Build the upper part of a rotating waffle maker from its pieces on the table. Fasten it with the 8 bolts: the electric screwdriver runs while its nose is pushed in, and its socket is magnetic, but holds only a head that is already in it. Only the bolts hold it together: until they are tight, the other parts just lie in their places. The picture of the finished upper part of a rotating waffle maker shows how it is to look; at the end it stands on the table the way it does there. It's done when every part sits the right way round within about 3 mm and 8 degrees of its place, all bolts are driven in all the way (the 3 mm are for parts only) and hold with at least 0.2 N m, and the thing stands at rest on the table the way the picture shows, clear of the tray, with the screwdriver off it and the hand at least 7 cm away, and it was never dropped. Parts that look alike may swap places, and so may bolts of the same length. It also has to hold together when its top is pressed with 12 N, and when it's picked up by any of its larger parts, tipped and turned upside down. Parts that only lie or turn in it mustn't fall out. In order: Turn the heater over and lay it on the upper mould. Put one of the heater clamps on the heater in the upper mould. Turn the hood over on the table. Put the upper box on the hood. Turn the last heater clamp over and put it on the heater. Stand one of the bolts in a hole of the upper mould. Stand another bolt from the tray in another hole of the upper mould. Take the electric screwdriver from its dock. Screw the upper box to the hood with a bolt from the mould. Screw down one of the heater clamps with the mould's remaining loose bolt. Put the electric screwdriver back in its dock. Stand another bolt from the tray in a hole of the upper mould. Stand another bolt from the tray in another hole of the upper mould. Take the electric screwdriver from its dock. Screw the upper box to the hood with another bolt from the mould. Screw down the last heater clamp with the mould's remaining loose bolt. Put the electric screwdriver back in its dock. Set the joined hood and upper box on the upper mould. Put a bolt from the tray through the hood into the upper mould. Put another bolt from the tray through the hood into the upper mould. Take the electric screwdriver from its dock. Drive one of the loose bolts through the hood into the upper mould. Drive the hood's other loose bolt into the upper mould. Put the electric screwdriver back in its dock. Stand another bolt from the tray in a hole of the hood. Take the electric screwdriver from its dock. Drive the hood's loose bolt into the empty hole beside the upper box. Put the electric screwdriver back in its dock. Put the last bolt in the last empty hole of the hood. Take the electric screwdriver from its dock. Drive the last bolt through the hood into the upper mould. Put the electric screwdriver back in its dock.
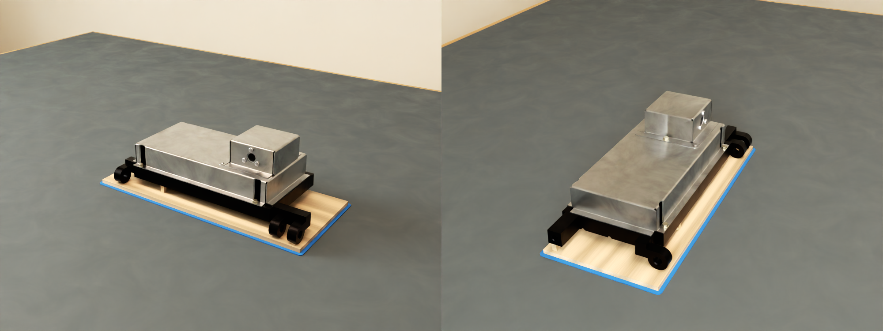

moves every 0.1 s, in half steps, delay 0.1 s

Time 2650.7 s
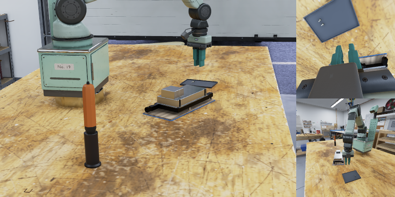C518 R553628747500600500584500445016e504509716

R483560574500460500500
R481560564500464500500
R480560556500468500500
R484552541500476500500
R492540525501486498500
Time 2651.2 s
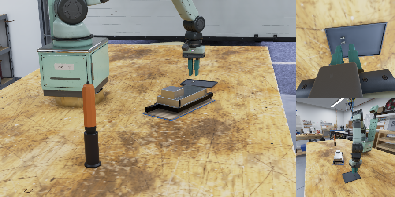C518 R549642761499600499595500470016e507522727

R500524510501494498500
hold
hold
hold
hold
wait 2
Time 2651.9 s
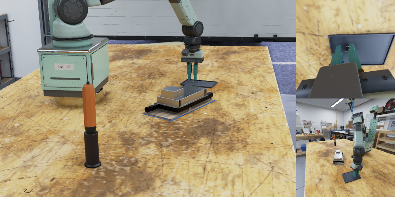C518 R549645762500600500596500472016e508524728

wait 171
R500502500
R501504498500502497500
R503506500
R502506501
R500508500
R500508500
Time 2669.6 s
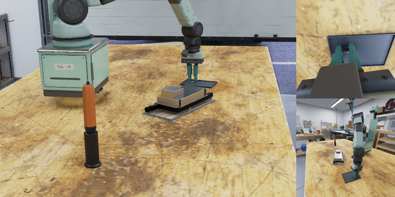C518 R549646762501600500596499471016e508525728

R500508500
R500508500
hold
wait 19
R500500500500500500497
hold
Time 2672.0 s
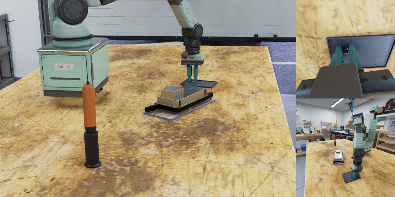C518 R549647762501600500596499471016e508526729

hold
R500500500500500500497
hold
R500500500500500500497
hold
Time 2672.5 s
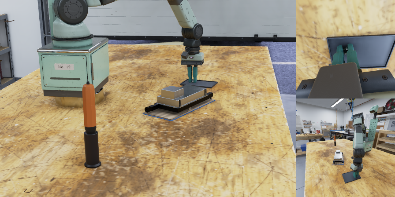C518 R549647762501600500596499471011e508526729

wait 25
R500498500
R501494498
R501488498500502500500
R500484500500508500500
R500484500500516500500
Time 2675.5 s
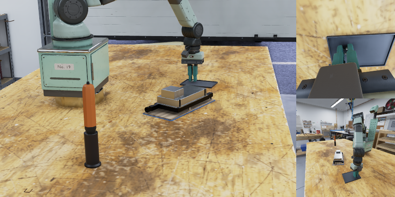C518 R549645762501600500595499468011e508525728

R498488499500524500500
R498494496502530501500
R498496496502536501500
R498498496500538500500
R497500497500538500500
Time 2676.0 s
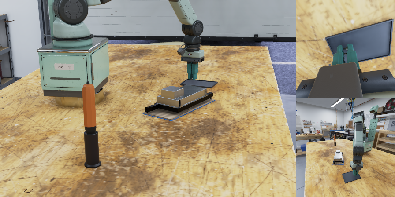C518 R549644762501600500581499441011e506522730

R498500496500538500500
R498498496500538500500
R497498497500538500500
R497500497500538500500
R498500496500536500500
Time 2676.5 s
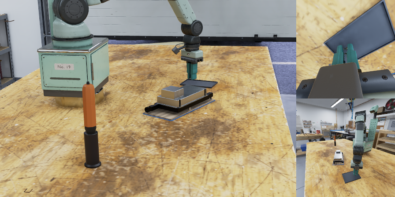C518 R548643761501600500559499419011e505521732

R498500496500536500500
R497500495500538500500
R495500496500538500500
R498500496500538500500
R498500496502538501500
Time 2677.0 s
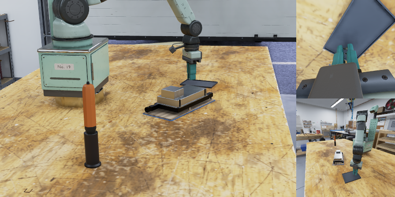C518 R547643759501600500525500403011e503520735

R495502496502538501500
R495502496500538500500
R497502497500538500500
R499500494500538500500
R498502496500536500500
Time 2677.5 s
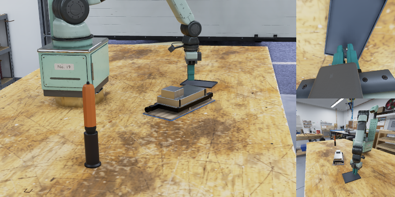C518 R546644758500600500490500400011e502520737

R498502496500538500500
R498502496500538500500
R498502496500538500500
R497504497500534500500
R498506499500532500500
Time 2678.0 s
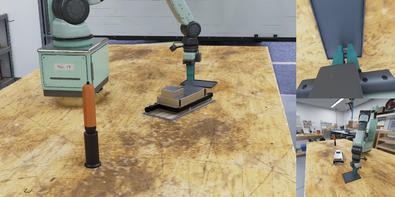C518 R546645757500600500458500409011e500520740

R498508499500526500500
R498508499500516500500
R498508499500508500500
hold
hold
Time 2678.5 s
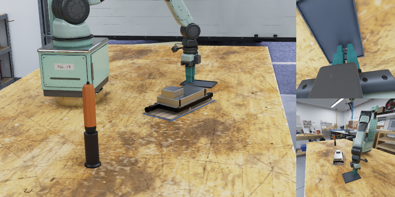C518 R546646757500600500449500414011e500522741

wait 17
R500502500
R500504500
R500506500
R500506500
hold
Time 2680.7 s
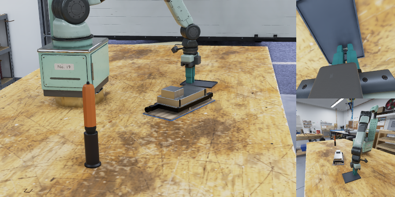C518 R546647757500600500449500414011e500522741

R500504500
hold
R500500500
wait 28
R500500500500500500506
hold
hold
hold
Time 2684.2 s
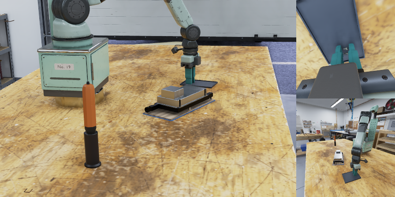C518 R546647757500600500449500414017e500523741

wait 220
R500494500
R500490500503496500500
R500486500505488497500
R500484500508482494500
R500484500512474492500
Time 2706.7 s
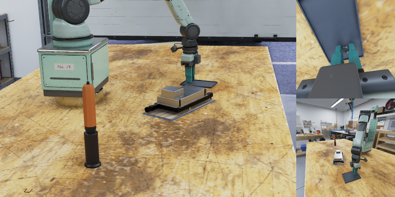C518 R546645757503600504455505411017e501519738

R500488500515468489497
R500490500515466489500
R499488502513468487497
R500488500514468486500
R499488502513466485500
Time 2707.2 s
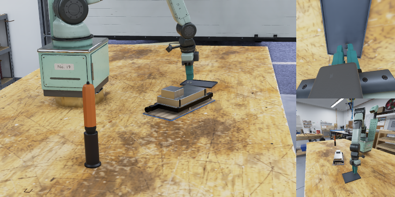C518 R546642757511598518485520403012e504514725

R500490500511466483500
R499490502512468482500
R500490500512468482500
R499490502511468480500
R499490502509470479500
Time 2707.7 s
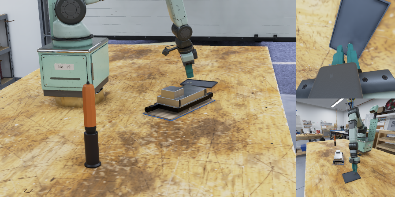C518 R546639758519593532518529406012e507513710

R499490502509470479500
R499490502509470479500
R499490502509470476500
R499488502509470476500
R499488502508472475500
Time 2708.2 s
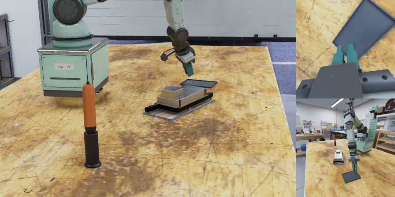C518 R545636758527585545548529417012e509514698

R499490502508472475500
R497490503506472474500
R499490502506474474500
R499490504506474471500
R499490504506476471500
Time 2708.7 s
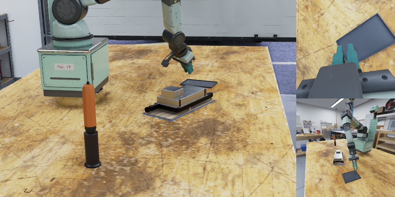C518 R545633759534575557573518433012e510517690

R499492504506476471500
R497496503504478473500
R497500503503482477500
R497502503501488483500
R499504502500494490500
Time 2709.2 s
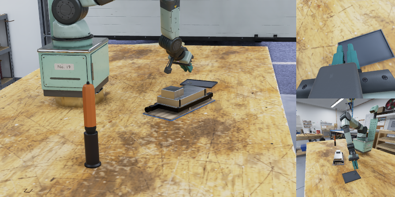C518 R544632760539565566585502448012e512520688

R499502502501498496500
hold
hold
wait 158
R500496500
R501494498500502503500
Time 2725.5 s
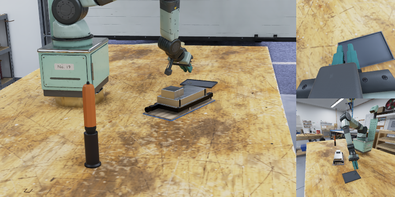C518 R544632760540564566586500449012e512521688

R501492498500506510500
R503492497497512516500
R503496497497518523500
R503502497497522529500
R501506496496524530500
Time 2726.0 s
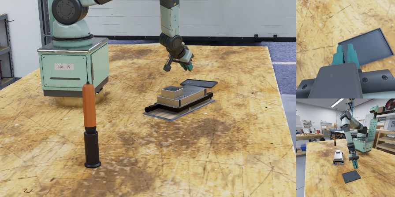C518 R545631759537570561579511440012e510517689

R501506496494524529500
R501508498494526529500
R501508498493528528500
R503508497493528528500
R500506497493528528500
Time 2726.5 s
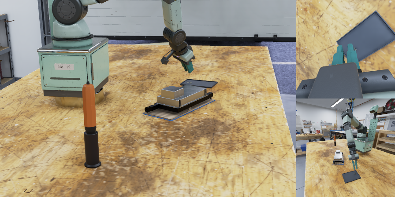C518 R545633758529582549555527421012e509513695

R501508496492530525500
R500508497491530524505
R501508498491530524500
R501508498491530524500
R503510497491530521500
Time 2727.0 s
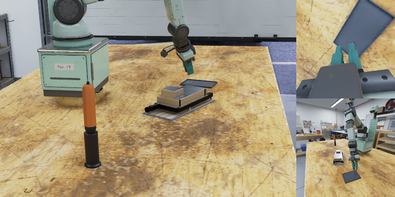C518 R545635758521591536525530408017e507511706

R501510498489532520500
R500508500489532520500
R502508501489532520500
R501510498488534518500
R500510497486534517500
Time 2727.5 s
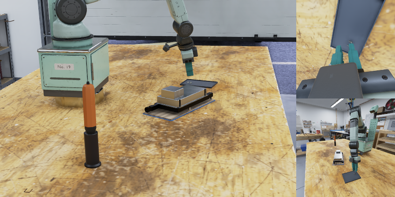C518 R546638757513597522492523403017e504511721

R501508498486534514500
R501508498486532514500
R500510500486534514500
R500510500484534513500
R500514503487530510500
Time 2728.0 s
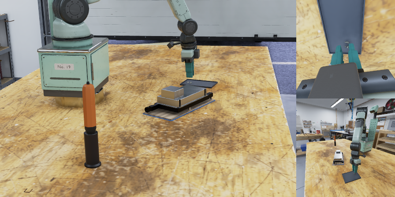C518 R546640757504600507461508408017e500515736

R502518501489524507500
R500522497492516504500
R498520499496508502500
R497512500499502502500
hold
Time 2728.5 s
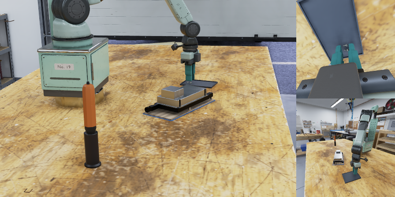C518 R545645757500600500449500414017e499520742

hold
hold
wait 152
R500504500497500500500
R500506500496498502500
R499508502
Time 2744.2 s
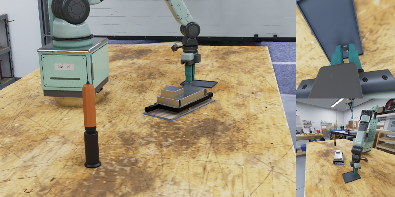C518 R545645757499600499450499414017e499521743

R500508500
R500508500
R501506498
R501506498
R502508501
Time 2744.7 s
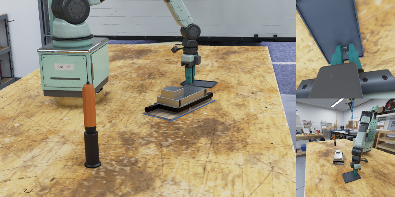C518 R545647757499600499450498414017e500523743

hold
R500502500
R500500500
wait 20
R500500500500500500497
hold
hold
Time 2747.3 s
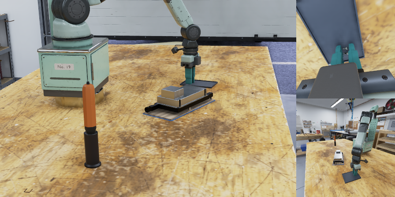C518 R546647757499600499450499414013e500523743

R500500500500500500497
hold
R500500500500500500497
hold
hold
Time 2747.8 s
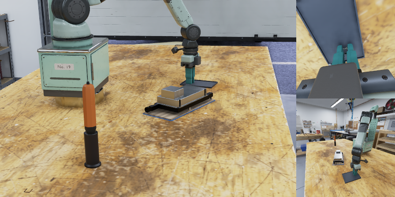C518 R546647757499600499450498414011e500523743

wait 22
R500498500
R500494500
R503488505
R505484512
R511488522501502498500
R512496526
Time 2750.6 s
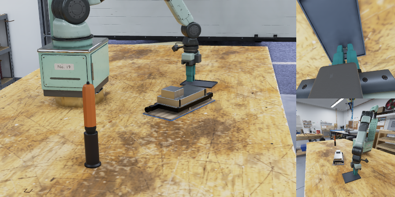C518 R547645760500600499449499414011e499522744

R512504526503502500500
R512508520
R505508509
R502504504
hold
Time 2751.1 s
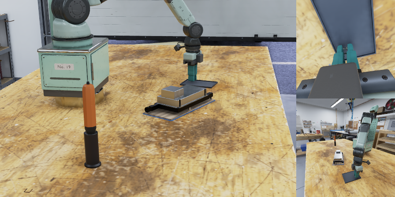C518 R549646764500600500448500414011e499525745

hold
R500500500
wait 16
R500502500
R500504500
R500506500
R500506500
R500506500
